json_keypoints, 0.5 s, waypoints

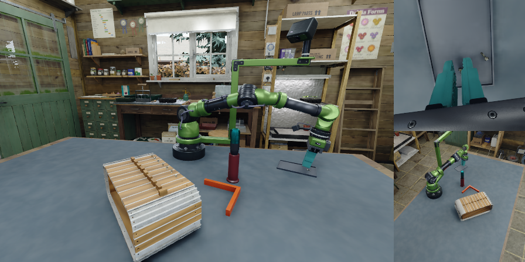R 90 529 35, -6 -18 -98, -95 31 0, 13. Camera 864 198 366, -95 -17 -26, -18 98 0
{"arm": {"points": [97.1, 550.9, 152.5, 105.7, 524.5, 34.6, 74.5, 534.5, 34.6]}}

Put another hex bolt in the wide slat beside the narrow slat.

{"arm": {"points": [98.5, 548.2, 134.3, 107.3, 521.9, 16.4, 76.0, 531.6, 16.4]}}
